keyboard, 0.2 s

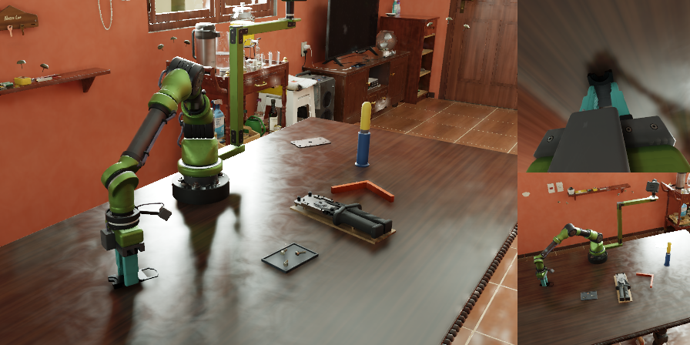R -274 638 1039, 0 100 0, -55 0 83, 27. Camera 658, 0 36 93, 100 -1 0

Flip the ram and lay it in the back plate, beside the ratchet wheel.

> d12 r3 w17 x27
